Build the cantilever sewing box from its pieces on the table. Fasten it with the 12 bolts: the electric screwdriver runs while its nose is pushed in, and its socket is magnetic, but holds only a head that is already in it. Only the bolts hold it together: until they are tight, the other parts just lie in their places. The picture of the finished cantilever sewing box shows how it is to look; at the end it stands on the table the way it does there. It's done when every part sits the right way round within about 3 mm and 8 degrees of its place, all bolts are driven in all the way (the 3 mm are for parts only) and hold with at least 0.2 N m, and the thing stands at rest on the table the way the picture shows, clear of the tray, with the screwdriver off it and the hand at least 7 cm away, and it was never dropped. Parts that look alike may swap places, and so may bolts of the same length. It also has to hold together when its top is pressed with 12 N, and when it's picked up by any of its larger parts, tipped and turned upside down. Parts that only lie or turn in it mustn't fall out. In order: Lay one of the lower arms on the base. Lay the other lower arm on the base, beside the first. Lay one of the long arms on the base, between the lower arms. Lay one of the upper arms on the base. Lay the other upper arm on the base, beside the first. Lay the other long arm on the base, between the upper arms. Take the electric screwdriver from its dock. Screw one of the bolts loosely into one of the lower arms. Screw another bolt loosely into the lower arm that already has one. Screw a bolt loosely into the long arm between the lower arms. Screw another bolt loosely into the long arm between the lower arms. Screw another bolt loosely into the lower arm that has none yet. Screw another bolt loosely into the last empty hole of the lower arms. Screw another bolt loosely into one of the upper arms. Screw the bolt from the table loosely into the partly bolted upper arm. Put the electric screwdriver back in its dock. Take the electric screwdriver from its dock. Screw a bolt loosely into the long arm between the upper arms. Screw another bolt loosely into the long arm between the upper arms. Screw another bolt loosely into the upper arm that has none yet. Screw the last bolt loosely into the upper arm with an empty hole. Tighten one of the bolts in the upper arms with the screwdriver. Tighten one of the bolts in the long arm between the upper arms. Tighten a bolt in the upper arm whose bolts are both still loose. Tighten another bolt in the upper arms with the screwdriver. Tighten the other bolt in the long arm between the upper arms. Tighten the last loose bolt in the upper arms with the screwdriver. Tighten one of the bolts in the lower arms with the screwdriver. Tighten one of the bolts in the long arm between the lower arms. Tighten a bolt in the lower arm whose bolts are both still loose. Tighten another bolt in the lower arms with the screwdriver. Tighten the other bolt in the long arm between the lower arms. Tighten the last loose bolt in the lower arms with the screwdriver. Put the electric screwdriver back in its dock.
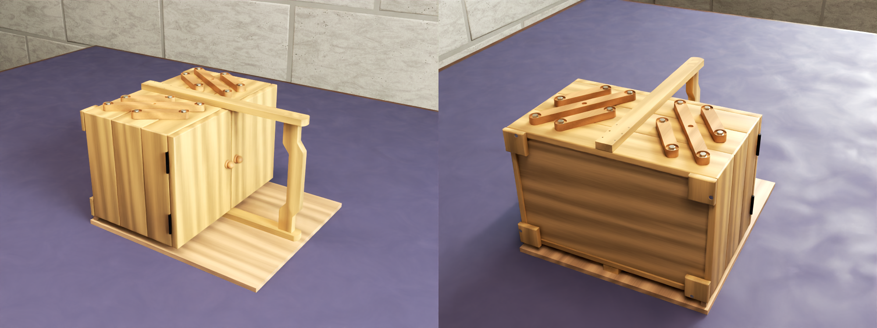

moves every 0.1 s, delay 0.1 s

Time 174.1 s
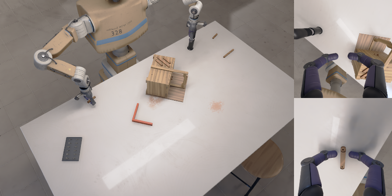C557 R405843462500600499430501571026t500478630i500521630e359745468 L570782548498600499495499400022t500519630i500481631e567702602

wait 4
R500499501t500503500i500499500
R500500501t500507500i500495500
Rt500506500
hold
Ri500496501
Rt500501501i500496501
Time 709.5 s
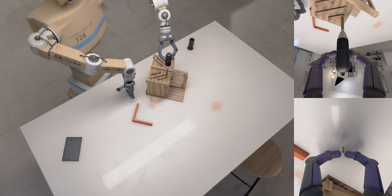C557 R471841474497600505453494588007t500488630i500511630e425748462 L531760483514574434598501522028t500522645i500477646e498709579

hold
hold
hold
hold
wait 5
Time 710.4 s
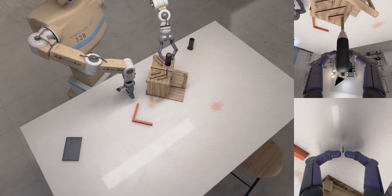C557 R471841474497600505453494588007t500488630i500511630e425748462 L531760483514574434598501522028t500522645i500477646e498709579

hold
hold
hold
hold
hold
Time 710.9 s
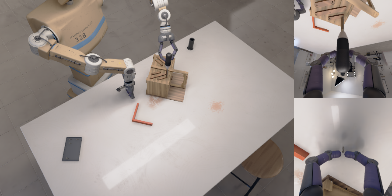C557 R471841474497600505453494588007t500488630i500511630e425748462 L531760483514574434598501522028t500522645i500477646e498709579

hold
L497496500
hold
L498496500
L498497500
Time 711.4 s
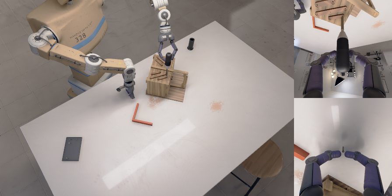C557 R471841474497600505453494588007t500488630i500511630e425748462 L531760483514574434598501522028t500522645i500477646e498709579

hold
L497499500
L497500500
L498500501
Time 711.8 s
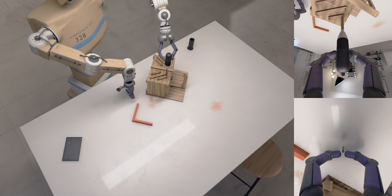C557 R471841474497600505453494588007t500488630i500511630e425748462 L531760483514574434598501522028t500522645i500477646e498709579

L498500501
L498500500
L498498500
hold
